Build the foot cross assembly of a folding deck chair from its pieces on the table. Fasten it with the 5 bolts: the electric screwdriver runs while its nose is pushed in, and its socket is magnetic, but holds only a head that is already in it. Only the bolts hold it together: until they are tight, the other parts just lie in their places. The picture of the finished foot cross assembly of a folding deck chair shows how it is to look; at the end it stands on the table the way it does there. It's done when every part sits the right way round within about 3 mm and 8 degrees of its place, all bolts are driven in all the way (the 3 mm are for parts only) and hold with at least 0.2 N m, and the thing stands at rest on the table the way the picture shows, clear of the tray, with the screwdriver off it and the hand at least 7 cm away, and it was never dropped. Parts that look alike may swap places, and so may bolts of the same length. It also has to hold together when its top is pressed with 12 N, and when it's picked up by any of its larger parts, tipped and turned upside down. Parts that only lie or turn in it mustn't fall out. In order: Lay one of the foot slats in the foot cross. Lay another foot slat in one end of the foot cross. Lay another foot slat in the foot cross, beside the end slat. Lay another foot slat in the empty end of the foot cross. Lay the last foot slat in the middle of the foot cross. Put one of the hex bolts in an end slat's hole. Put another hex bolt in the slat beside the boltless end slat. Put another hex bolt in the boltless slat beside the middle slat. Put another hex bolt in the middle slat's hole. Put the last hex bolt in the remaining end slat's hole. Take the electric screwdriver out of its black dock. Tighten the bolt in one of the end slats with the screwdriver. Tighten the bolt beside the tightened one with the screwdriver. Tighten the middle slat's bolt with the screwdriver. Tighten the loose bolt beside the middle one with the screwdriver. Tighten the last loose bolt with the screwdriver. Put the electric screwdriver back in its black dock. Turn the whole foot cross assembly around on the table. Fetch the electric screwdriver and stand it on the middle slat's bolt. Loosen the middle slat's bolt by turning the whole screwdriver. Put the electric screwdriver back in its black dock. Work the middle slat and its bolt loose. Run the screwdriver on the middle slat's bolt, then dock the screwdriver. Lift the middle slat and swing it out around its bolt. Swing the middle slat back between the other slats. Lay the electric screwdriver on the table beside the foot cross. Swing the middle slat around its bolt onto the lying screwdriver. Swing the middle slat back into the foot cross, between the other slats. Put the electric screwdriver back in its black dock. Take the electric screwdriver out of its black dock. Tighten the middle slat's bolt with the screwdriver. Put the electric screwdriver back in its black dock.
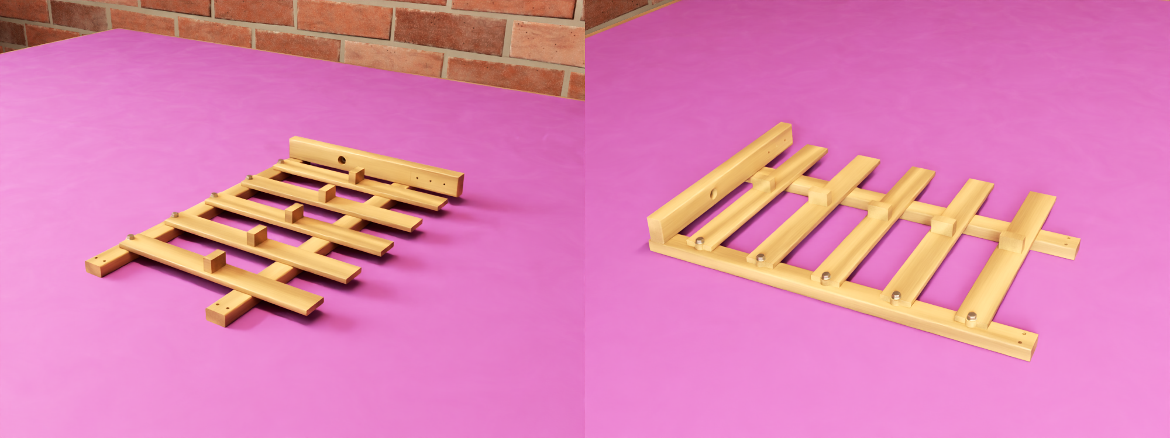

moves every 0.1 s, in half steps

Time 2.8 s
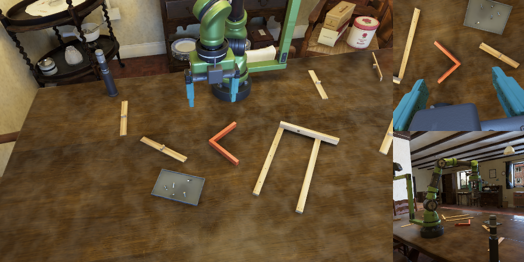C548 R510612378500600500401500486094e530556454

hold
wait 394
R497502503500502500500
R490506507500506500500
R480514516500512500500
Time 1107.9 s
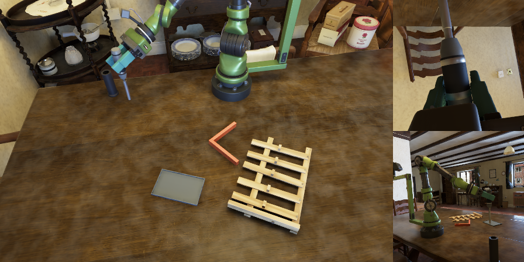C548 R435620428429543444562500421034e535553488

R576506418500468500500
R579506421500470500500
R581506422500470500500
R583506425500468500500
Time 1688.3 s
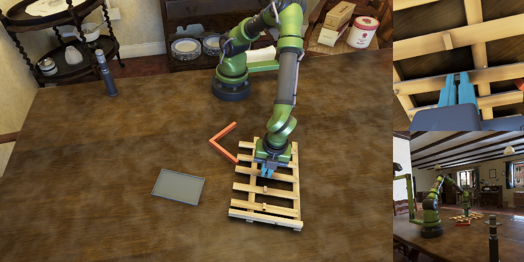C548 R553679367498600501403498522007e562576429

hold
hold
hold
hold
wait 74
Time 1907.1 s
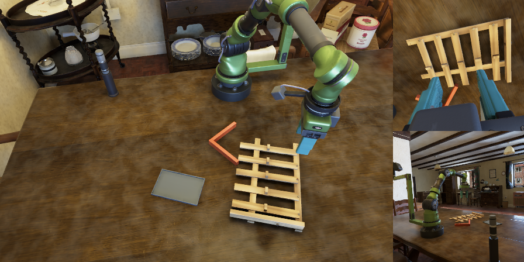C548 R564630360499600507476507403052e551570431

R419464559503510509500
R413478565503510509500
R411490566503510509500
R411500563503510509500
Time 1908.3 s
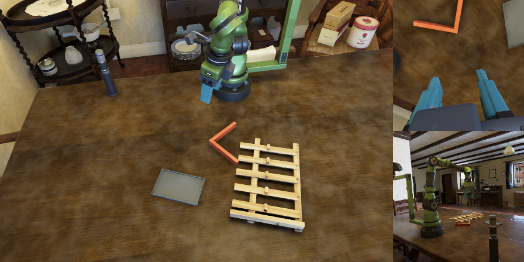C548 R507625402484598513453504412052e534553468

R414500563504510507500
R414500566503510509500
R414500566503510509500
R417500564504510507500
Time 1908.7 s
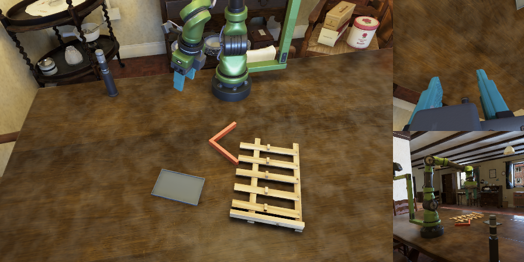C548 R488625416480597516446503416052e532552476

R417500564505510509500
R417498564505510509500
R416496562504510507500
R414496561504510507500
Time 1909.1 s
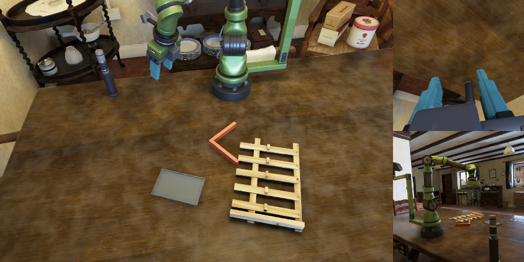C548 R470624431476595521440503420052e531552478

R414498561504510507500
R414502561504510507500
R416502562504510507500
R414498563505510509500
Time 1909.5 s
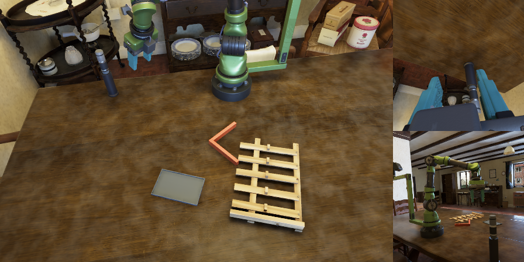C548 R451624444474593526434502425052e529553473

R414496563505510509500
R417496564504508507500
R417498564504508507500
R414498566504510507500e459518445
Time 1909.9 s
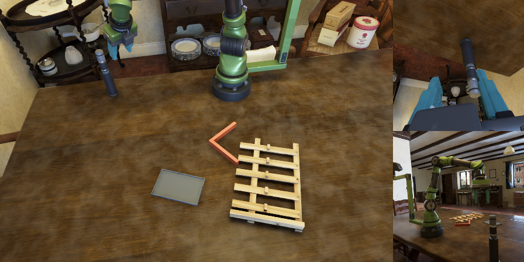C548 R432624459471591531428501430052e523555463

R414498566504510507500
R416500565507508507500
R420504561505508506500
R426508553504508507500
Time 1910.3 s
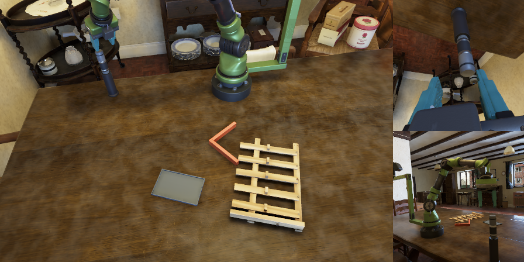C548 R416624472470588536424501435052e510561453

R441518542503506506500
R457530527503504503500
R474542513503502503500
R490552504
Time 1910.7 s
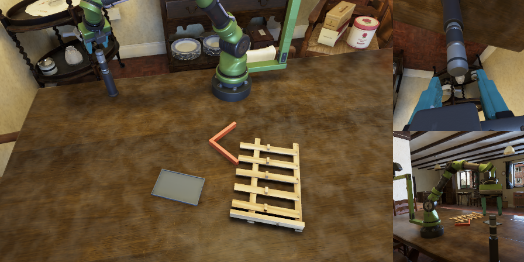C548 R405632479469586540422500438052e500566451

R499554499
R499554496
R497550497
R499542499
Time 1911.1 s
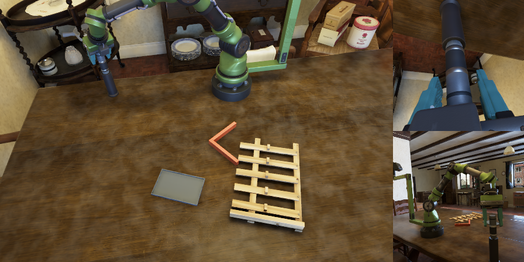C548 R405643479469586540422500438052e497569449

R500532500
R500526500
R500518500
R500508500
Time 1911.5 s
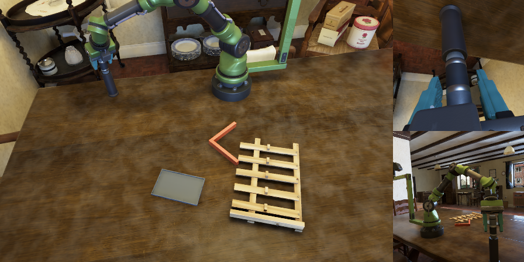C548 R405648479469586540422500438052e495570448

hold
hold
R500500500
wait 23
R500500500500502500460
R500500500500502500460
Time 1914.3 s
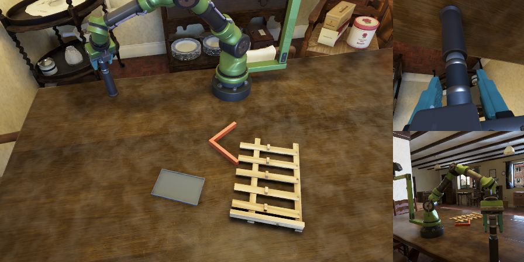C548 R405648479469586540421500439052e495571448

R500500500500500500460
hold
R500500500500500500464
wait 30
R500498500
R500494500
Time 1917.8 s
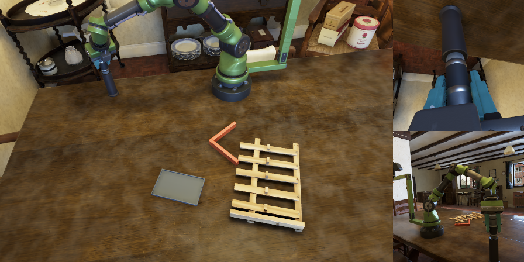C548 R405648479469586540421500438034e495571447

R500480500
R500458500
R500440500
R500430500
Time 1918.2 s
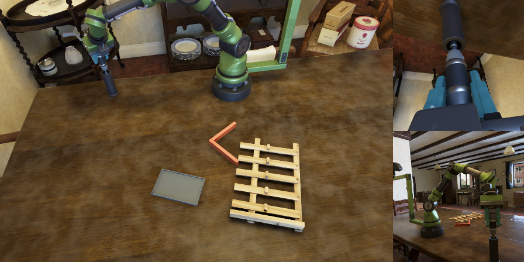C548 R405640479469586540421500438034e497568449

R500426500e515488508
R501428501
R504436499
R510448496
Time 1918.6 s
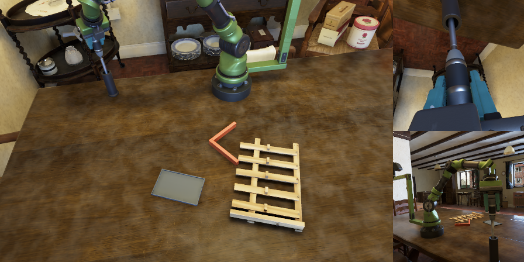C548 R406625479469586540421500438034e501565451

R522464485500498500500
R541484470500496500500
R559498458500494500500
R575502449500492500500
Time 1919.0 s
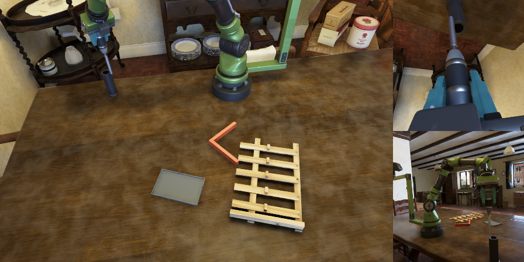C548 R414620473467586539423500436034e510561453

R583504442499494499500
R583506439499494499500
R583508439500492497500
R584508441500492497500
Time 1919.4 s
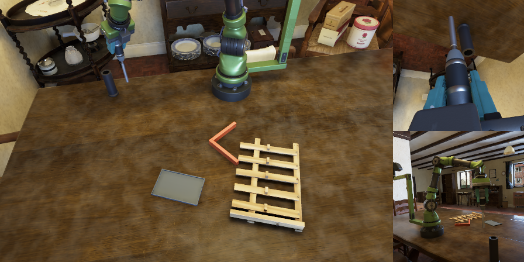C548 R433622460465586536427500431034e525555462

R587508441500494500500
R587510438500494500500
R586512437499492499500
R587510435499492499500
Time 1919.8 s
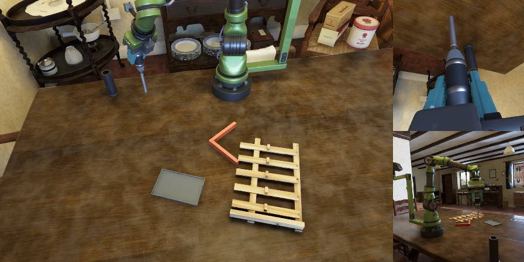C548 R449624448463586535431500428034e530553475

R589508437501494499500
R587508438501494499500
R587508441499492499500
R590506441499492499500
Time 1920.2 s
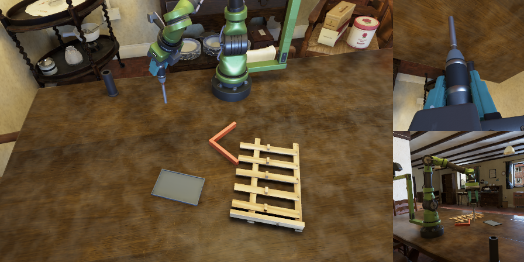C548 R471626433461587532436500423034e531552478

R588504439500492500500
R586506439501492499500
R586506439500492497500
R587504438499494499500
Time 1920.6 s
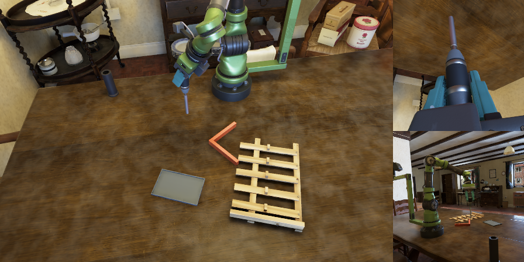C548 R490627419460587530441500419034e533552473

R587504438500494500500
R588506439500492500500
R587508441499492499500
R586506442499492499500
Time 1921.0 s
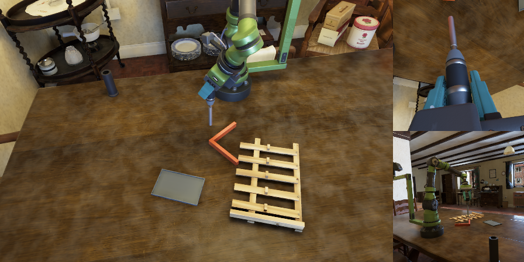C548 R510629406458587527445500416034e537554464

R586504442500492500500
R587504441500492500500
R587504438500492500500
R588502439499492499500
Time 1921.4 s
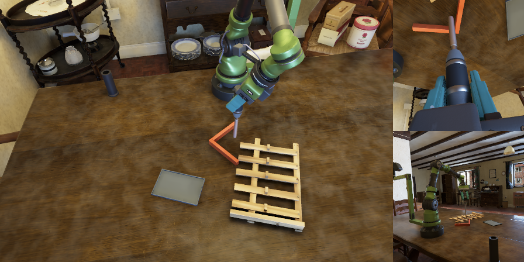C548 R529630393456586525450500413034e545557452

R588502439499492499500e546528449
R587502441500492500500
R584504441500492500500
R584506438499492499500
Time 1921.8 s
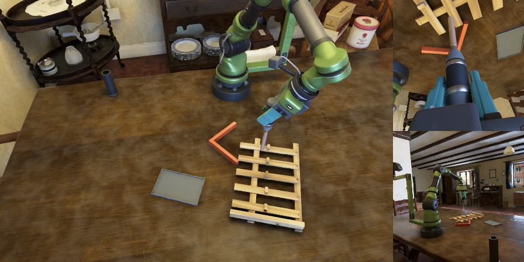C548 R546630381455586523455500411034e555565440

R584514438499492499500
R584524441500492500500
R575532446500492500500
R558534457
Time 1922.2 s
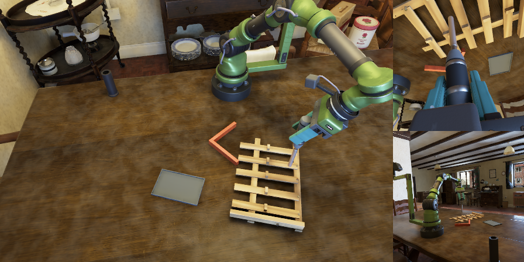C548 R567636367454587520461501408034e565579428

R538532470499496499500
R519528482
R506520492
R500512497
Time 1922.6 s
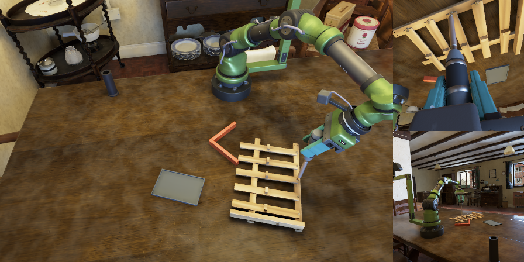C548 R573642362454587519463501407034e568586423

R497506500
hold
hold
hold
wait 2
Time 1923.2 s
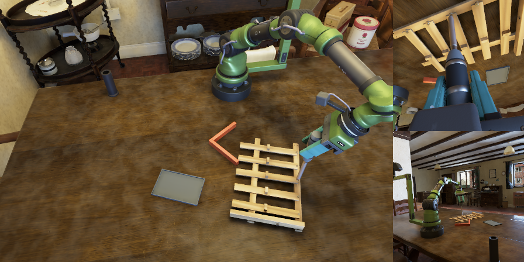C548 R572643362455587519463500407034e568586423

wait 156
R499500501
R497500503497500500500
R496500507494500497500
R495500510492500494500
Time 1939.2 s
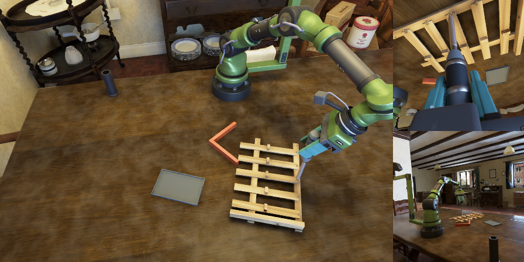C548 R572643363455588517463499407034e567583425

R493500510490500493500
R491502511490500493500
R490502512492500494500
R494502511492500494500
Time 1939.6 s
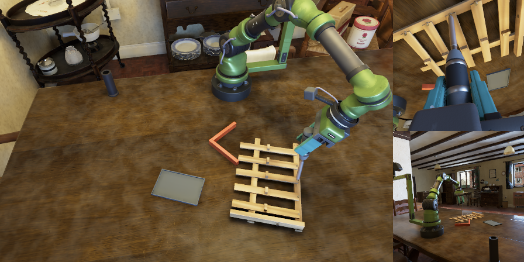C548 R570644366460591510463494407034e563576430

R496500507495500494500
R497498506497500497500
hold
hold
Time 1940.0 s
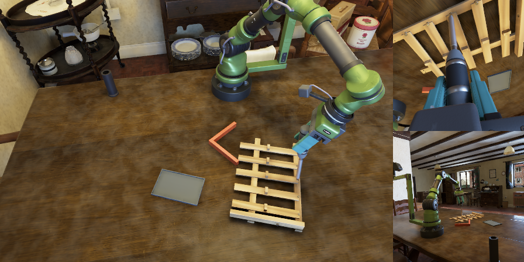C548 R569644367462592508462492408034e562573432

hold
hold
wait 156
R499502499
hold
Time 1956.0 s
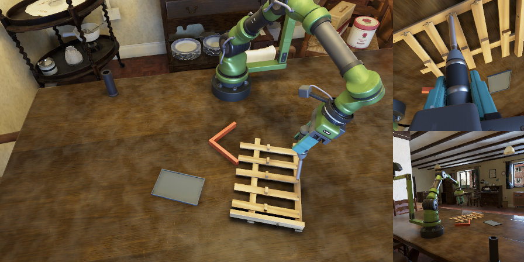C548 R569644367462592508462492408034e562573432

R501504499
R501504499
R501504499
R500504500
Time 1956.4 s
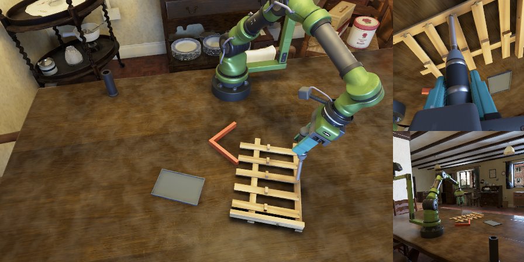C548 R569645367462592508462492408034e562573432

R500504500
R500504500
hold
hold
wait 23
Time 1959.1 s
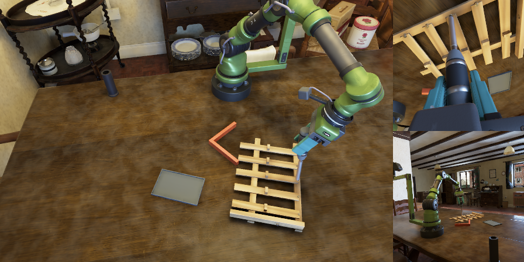C548 R569645367462592508462492408034e562573432

hold
hold
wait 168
R500506500
R501508499
